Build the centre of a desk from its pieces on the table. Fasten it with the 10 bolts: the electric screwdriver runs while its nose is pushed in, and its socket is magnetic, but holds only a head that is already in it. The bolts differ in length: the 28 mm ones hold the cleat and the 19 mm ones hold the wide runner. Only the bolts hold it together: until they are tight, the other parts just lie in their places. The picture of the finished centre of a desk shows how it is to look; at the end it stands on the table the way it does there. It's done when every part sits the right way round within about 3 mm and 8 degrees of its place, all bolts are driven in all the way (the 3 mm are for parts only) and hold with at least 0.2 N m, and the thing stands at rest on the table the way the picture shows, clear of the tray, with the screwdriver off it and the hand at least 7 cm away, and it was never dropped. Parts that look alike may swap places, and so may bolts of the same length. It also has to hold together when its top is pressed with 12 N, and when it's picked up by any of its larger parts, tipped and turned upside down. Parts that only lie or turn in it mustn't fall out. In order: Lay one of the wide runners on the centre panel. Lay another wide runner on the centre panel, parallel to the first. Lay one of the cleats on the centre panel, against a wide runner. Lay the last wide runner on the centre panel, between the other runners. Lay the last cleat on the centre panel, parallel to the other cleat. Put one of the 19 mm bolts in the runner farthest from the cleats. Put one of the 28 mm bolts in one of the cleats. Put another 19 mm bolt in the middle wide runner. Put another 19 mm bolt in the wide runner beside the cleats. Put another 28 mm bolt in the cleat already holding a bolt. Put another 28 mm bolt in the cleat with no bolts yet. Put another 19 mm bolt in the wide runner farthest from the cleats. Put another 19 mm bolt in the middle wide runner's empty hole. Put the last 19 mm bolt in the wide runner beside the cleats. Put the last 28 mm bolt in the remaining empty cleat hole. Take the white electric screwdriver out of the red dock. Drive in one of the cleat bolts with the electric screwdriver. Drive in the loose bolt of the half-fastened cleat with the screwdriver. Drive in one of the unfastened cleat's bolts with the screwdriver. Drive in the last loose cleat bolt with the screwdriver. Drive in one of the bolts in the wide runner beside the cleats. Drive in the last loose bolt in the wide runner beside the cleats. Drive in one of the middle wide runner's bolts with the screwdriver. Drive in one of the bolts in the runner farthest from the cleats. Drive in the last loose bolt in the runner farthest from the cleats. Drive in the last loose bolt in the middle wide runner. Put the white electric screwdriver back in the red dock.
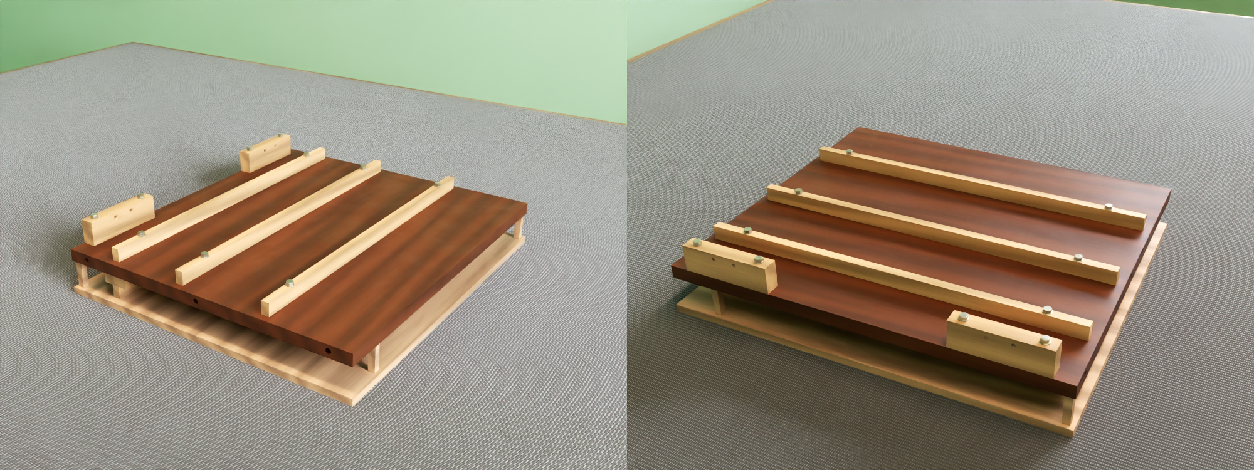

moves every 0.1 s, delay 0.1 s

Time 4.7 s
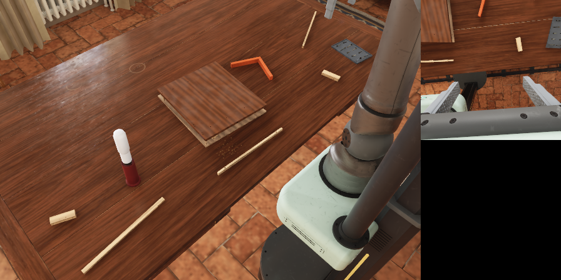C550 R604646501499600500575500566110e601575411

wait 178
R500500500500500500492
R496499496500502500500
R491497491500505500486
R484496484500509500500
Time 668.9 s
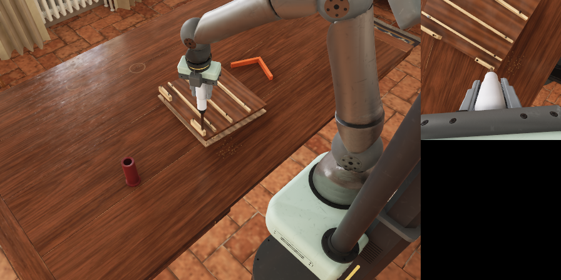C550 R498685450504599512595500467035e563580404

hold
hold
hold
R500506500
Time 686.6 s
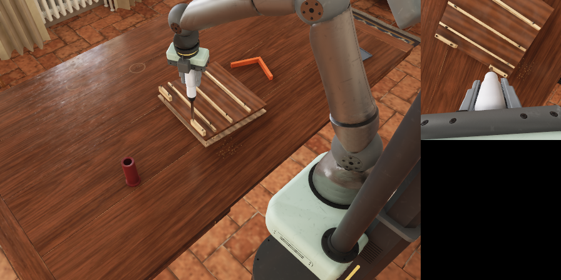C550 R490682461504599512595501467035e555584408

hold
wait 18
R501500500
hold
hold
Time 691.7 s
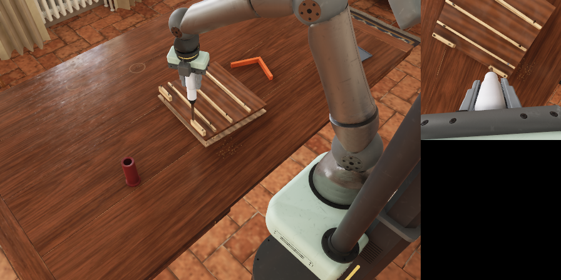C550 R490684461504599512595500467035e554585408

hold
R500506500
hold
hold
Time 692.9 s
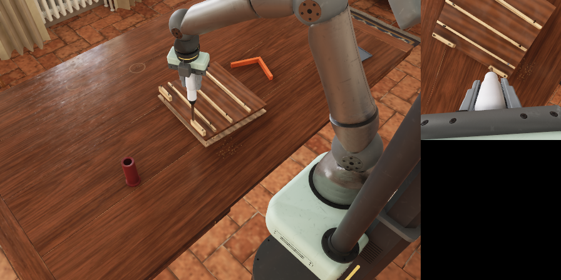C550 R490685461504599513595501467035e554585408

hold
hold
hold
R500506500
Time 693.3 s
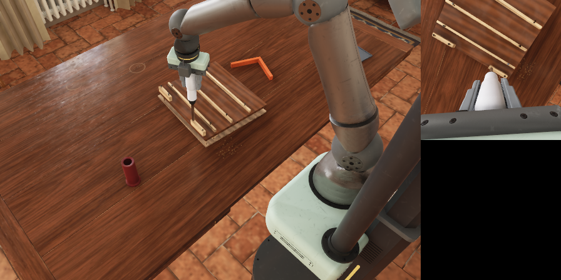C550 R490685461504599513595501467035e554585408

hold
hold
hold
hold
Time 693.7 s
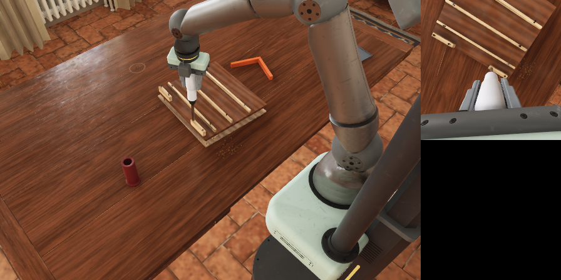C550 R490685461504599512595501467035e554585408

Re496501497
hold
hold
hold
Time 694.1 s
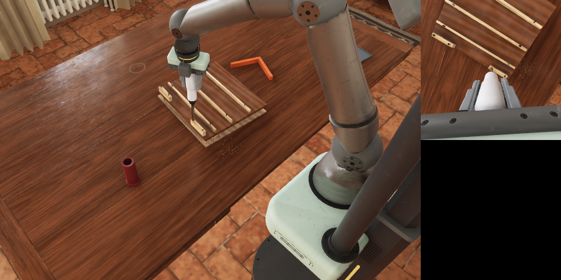C550 R490685461504599512595501467035e553585407

hold
R500506500
hold
hold
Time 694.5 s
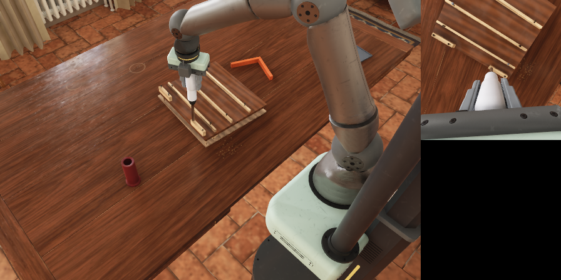C550 R490685461504599512595501467035e553585407

R500506499
hold
R500506500
hold
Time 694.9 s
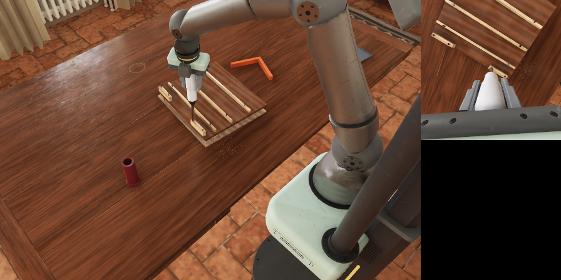C550 R490685461504599513595501467035e553585407

R500507500
hold
hold
R500506500
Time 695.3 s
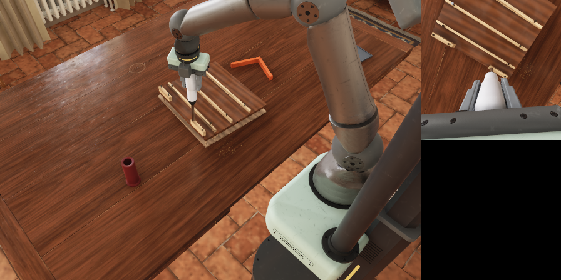C550 R490686461504599512594501467035e553585407

hold
hold
hold
R500506499
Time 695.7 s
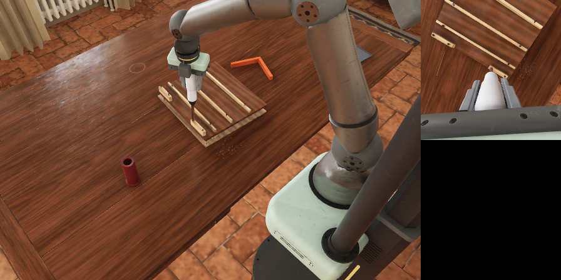C550 R490686461504599512595501467035e553585407

hold
hold
R500506500
hold
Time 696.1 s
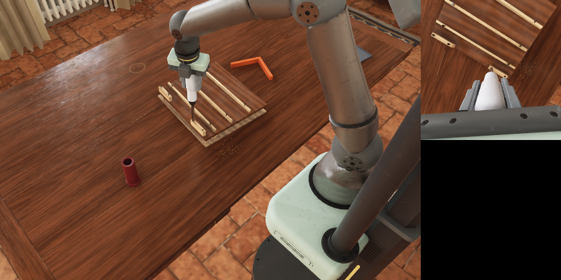C550 R490686461504599513595501467035e553585407

R500507500
hold
hold
hold
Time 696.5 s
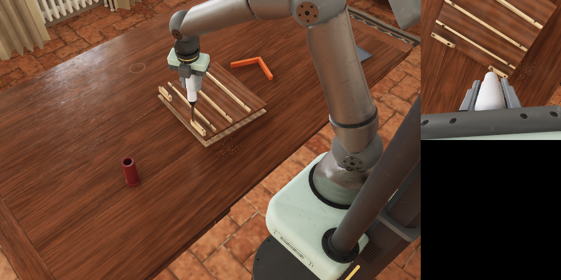C550 R490686461504599512595501467035e553585407

hold
hold
hold
hold
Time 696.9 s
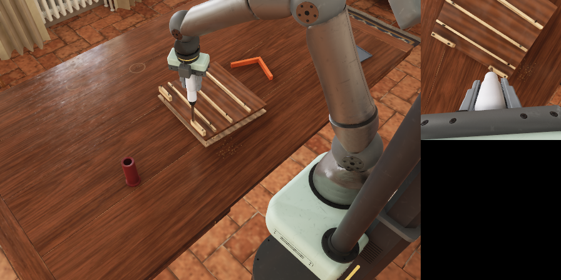C550 R490686461504599512595501468035e553585407

hold
hold
hold
hold
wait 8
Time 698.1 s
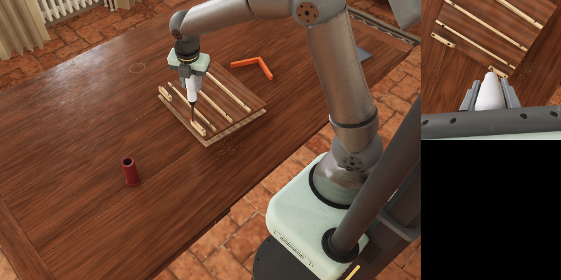C550 R490686461504599512595501467035e553585407

Re496501498
hold
hold
hold
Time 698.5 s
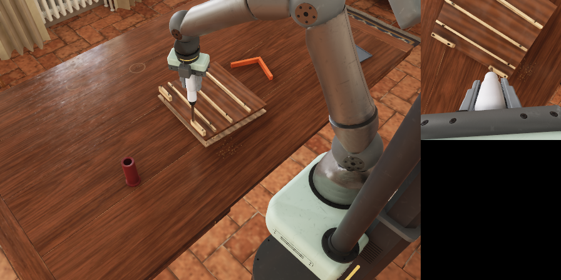C550 R490686461504599512595501467035e552585407

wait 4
R500505499
R500502500
R500499500
R500497500
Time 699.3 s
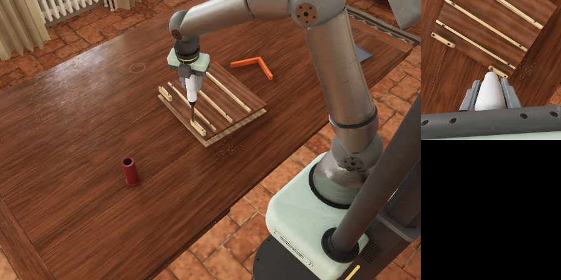C550 R490686461504599512595501467035e552585407

R500497500
R499497500
R499496499
hold
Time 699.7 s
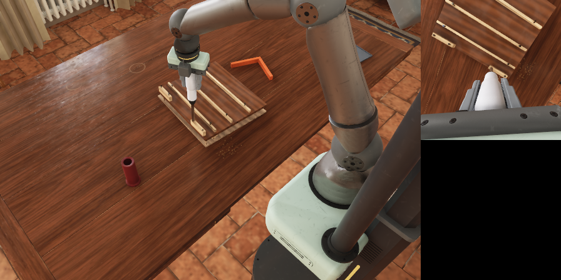C550 R490685461504599512595500467035e553585406

R500498500
hold
hold
hold
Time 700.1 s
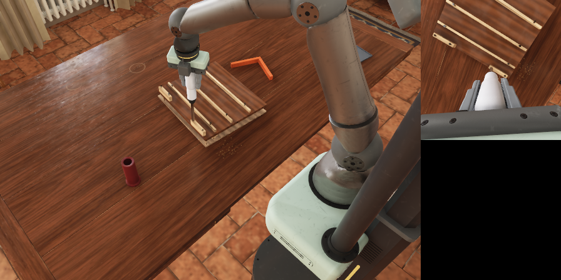C550 R490684461504599512595501467035e553584406

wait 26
R500496500
R499493501
R494489507
R488486514
R482487524
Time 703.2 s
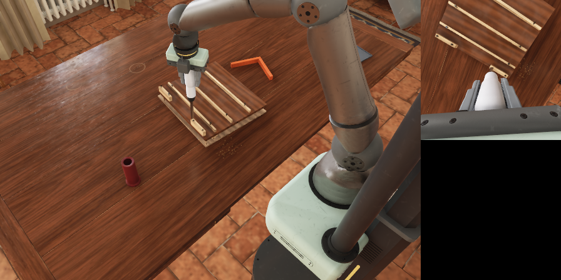C550 R489682462504599512595501467035e553585407

R478490532
R475495538
R474499540
R474501537
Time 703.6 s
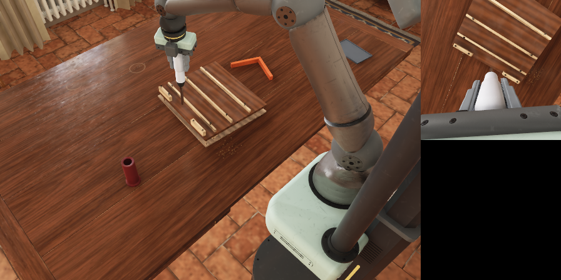C550 R480677476504599512594500467035e544591414

R476502533
R482502525
R489501517
R493499509
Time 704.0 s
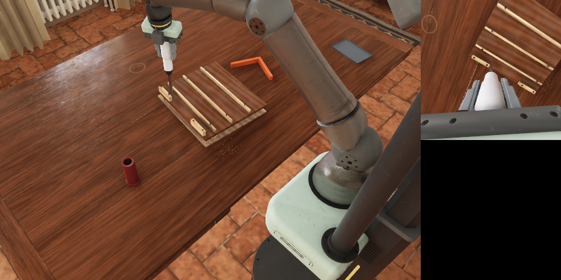C550 R470678490504599512595500467035e534603425

R496498505
hold
R500498501
hold
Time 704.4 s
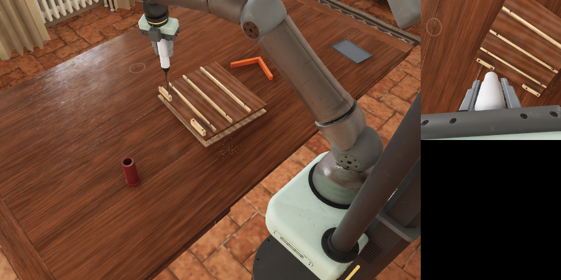C550 R468678493504599512595501467035e533606427

R500499500
hold
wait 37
R500500499
R500504497
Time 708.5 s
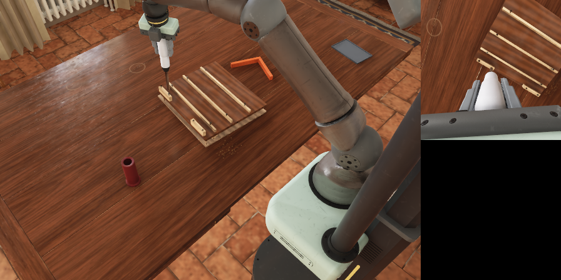C550 R468678493504599512595501467035e533606427

R499506496
R499506498
R500504500
R500502500
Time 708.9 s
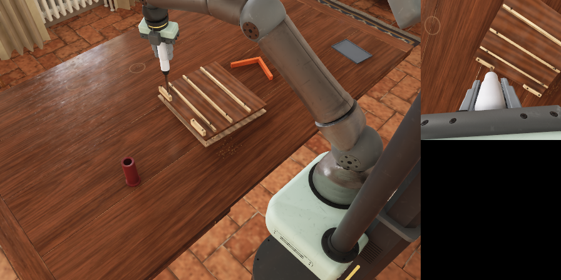C550 R467681492504599512595501467035e532606427

R501501500
hold
R500499500
hold
hold
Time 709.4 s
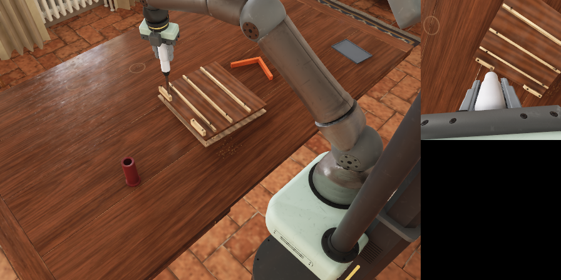C550 R468682492504599512595501467035e532606427

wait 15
R500500500
R500502500
R500505500
R500506499
R500508499
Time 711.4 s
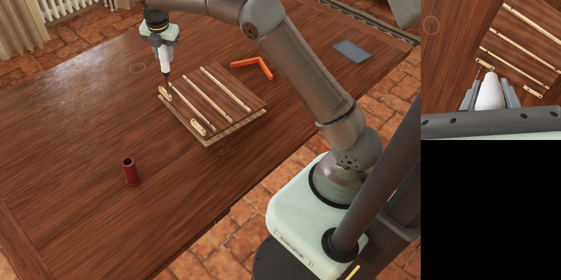C550 R468683493504599512595501467035e532607427

R500507499
R500506499
R500506500
hold
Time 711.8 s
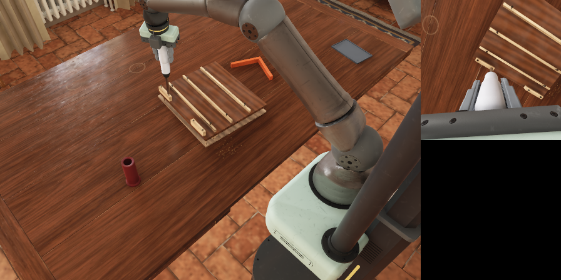C550 R468684492504599513595501467035e532607427

R500507500
R500507500
hold
R500507499
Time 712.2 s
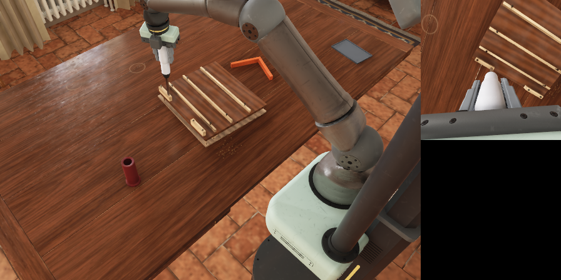C550 R468684492503599512595501467035e532607427

hold
R500507500
hold
hold
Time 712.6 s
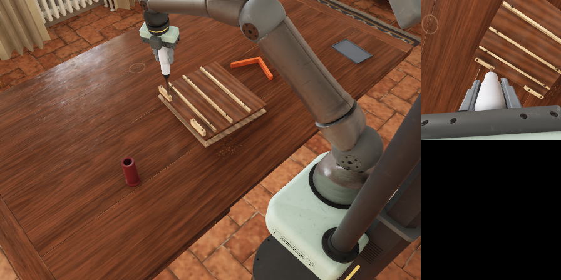C550 R468684492503599513595501467035e532607427

R500507500
hold
R500508500
hold
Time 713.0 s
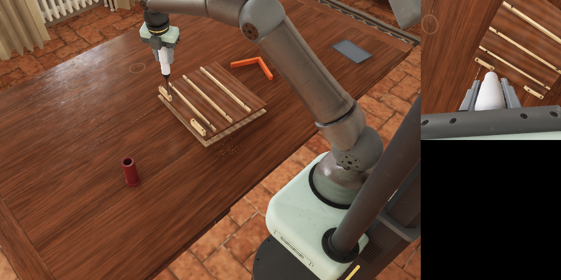C550 R468685492503599512595501467035e532607427

hold
hold
R500508500
hold
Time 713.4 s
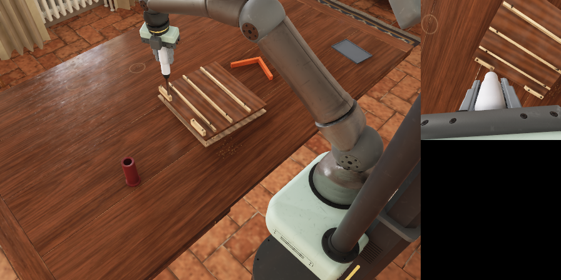C550 R468685492503599512595501467035e532607427

hold
R500508500
hold
hold
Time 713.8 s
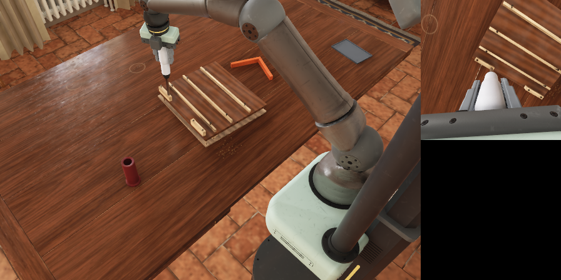C550 R468685492503599512595501467035e532607427

hold
hold
hold
hold
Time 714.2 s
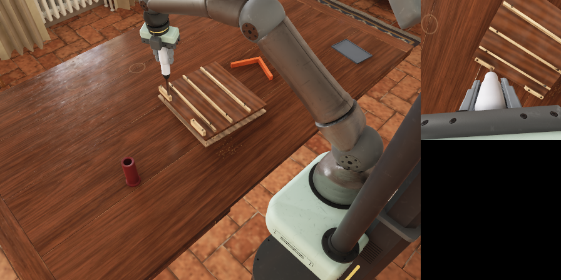C550 R468685492503599512595501467035e532607427

Re496502497
hold
hold
R500507500
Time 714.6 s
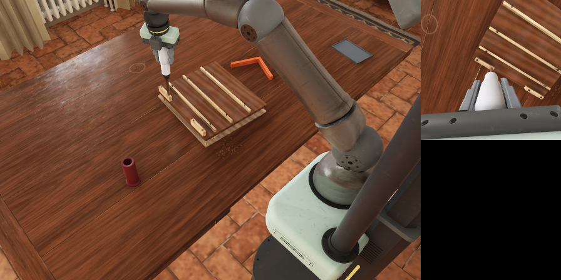C550 R468685492503599512595501467035e531607426

hold
hold
R500507500
R500508500
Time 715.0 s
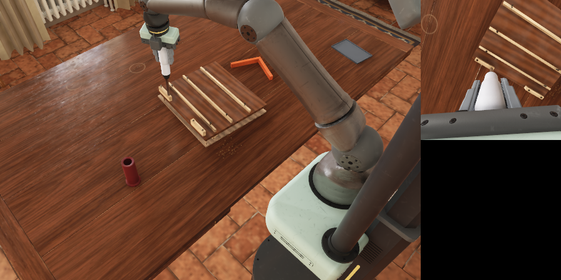C550 R468685492504599512595501467035e531607426

hold
R500507500
hold
R500507500
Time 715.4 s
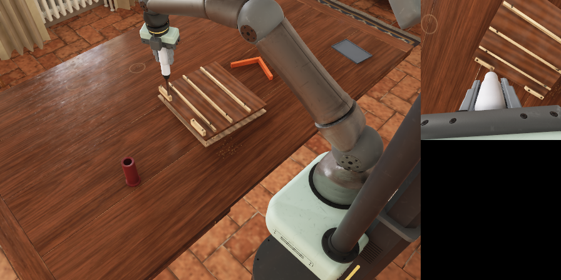C550 R468685492504599512595501467035e531607426

hold
R500507500
R500508500
hold
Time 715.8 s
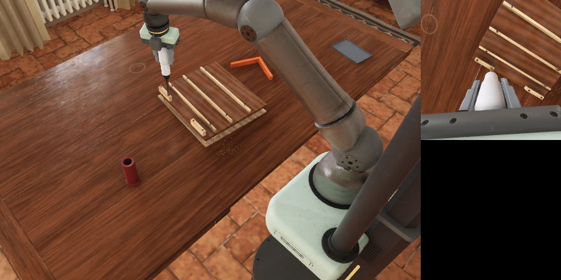C550 R468685492504599512595501467035e531607426

hold
hold
R500507500
hold
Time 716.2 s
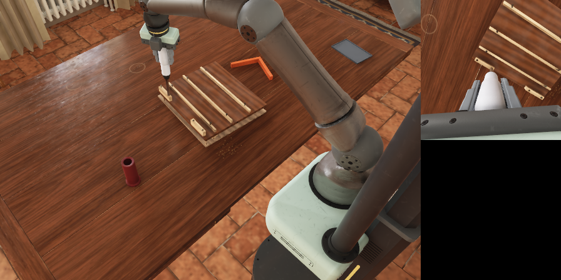C550 R468686492504599512595501467035e531607426

R500507500
hold
R500508500
hold
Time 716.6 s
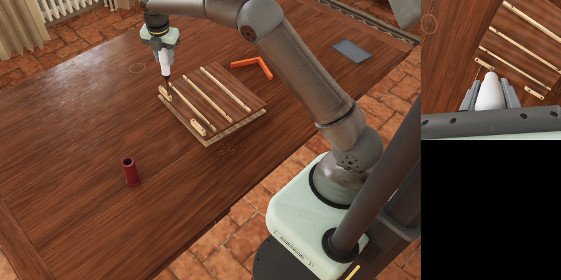C550 R468686492504599512595501467035e531607426

hold
R500507500
hold
R500507500
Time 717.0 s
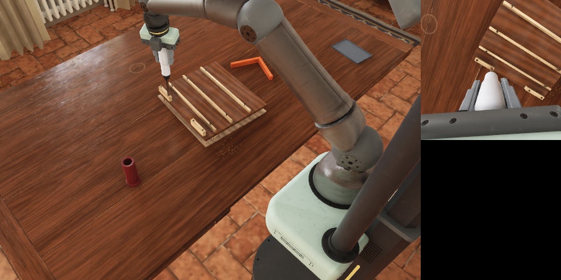C550 R468686492504599512595501467035e531607426

hold
R500507500
hold
R500508500
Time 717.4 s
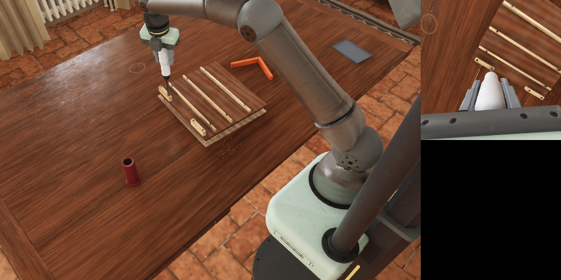C550 R468686492504599512595501467035e531607426

R500507500
hold
R500507500500500500490
R500508500500501500490
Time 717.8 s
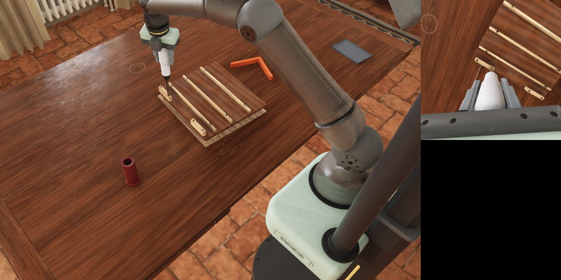C550 R468686492503599513595501468035e531607426

R500508500500501500490
R500508500500500500490
hold
hold
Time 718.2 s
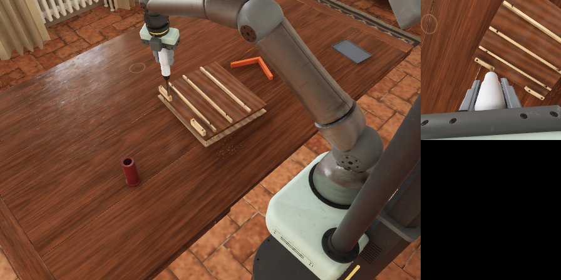C550 R468686492503599513595501468035e531607426

hold
hold
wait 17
R499505500
R499502500
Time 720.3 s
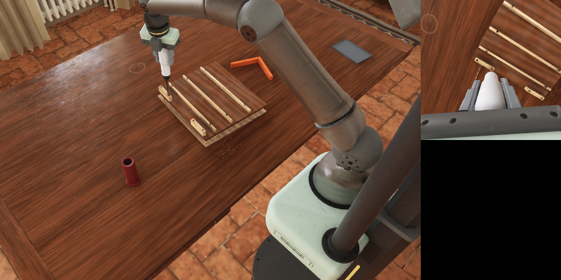C550 R468686492503599513595501468035e531607426

R499499500
R500498500
R500498500
R499498500
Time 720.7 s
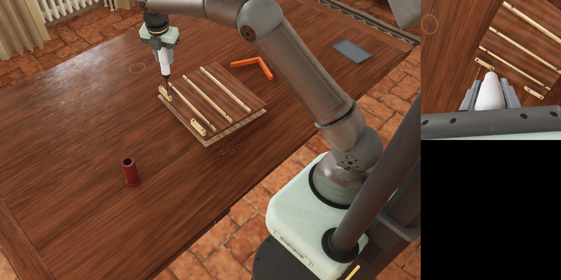C550 R467685492504599513595500468035e531607426

hold
hold
R500498500
hold
hold
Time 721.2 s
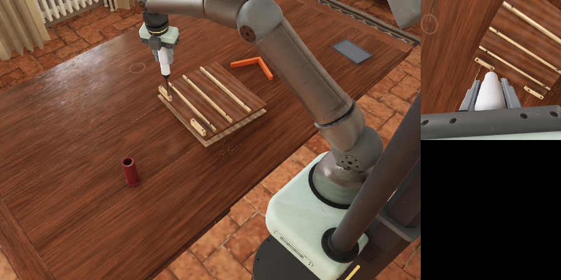C550 R467685492504599512595500468035e531607426

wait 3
R500496500
R500495500
hold
hold
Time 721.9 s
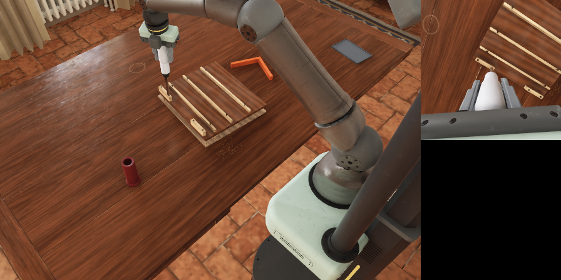C550 R467684492503599513595501468035e531607426

hold
hold
R500499500
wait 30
R500496500
R499493502
R495491507
